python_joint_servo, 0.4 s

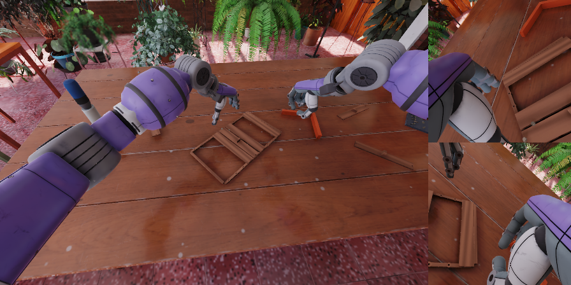R joints 119 68 -94 103 71 -50 29, 571 -297 133, 0 0 -100, 98 21 0, 5, tips 17 33 107, 18 61 108, 7 44 74, -10 40 66. L joints 95 7 -60 64 57 -60 -3, 641 -87 87, 4 -5 -100, -64 76 -6, 96, tips 15 11 123, 21 -104 125, 4 -104 125, -12 -105 122. Torso joints 365. Base. Head -5 50. Camera 182 -7 479, 64 -5 -77, -8 -100 0
right.servo_j([2.076, 1.192, -1.647, 1.791, 1.231, -0.879, 0.512])
right.gripper.move(0.005)
right.move_thumb(0.017, 0.033, 0.107)
right.move_index(0.018, 0.061, 0.108)
right.move_middle(0.007, 0.044, 0.074)
right.move_ring(-0.010, 0.040, 0.066)
left.servo_j([1.663, 0.122, -1.053, 1.117, 1.003, -1.040, -0.057])
left.gripper.move(0.096)
left.move_thumb(0.015, 0.011, 0.123)
left.move_index(0.021, -0.104, 0.125)
left.move_middle(0.004, -0.104, 0.125)
left.move_ring(-0.012, -0.105, 0.122)
torso.move(0.365)
base.move(0.000, 0.000, 0.000)
head.move(-0.084, 0.873)

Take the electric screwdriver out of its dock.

right.servo_j([2.077, 1.192, -1.647, 1.792, 1.232, -0.880, 0.511])
left.servo_j([1.666, 0.311, -1.026, 1.323, 0.947, -1.123, 0.161])
left.gripper.move(0.077)
left.move_thumb(0.015, -0.003, 0.124)
left.move_index(0.021, -0.090, 0.125)
left.move_middle(0.004, -0.092, 0.125)
left.move_ring(-0.012, -0.092, 0.122)
head.move(-0.086, 0.872)
